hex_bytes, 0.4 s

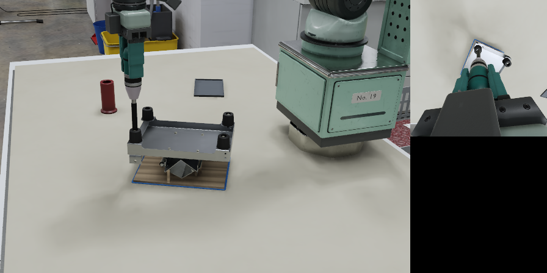R -142 330 959, -1 100 0, -47 0 88, 35. Camera 591, 1 45 89, 100 -2 0

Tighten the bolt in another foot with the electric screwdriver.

7FA7FF814800800800FEC
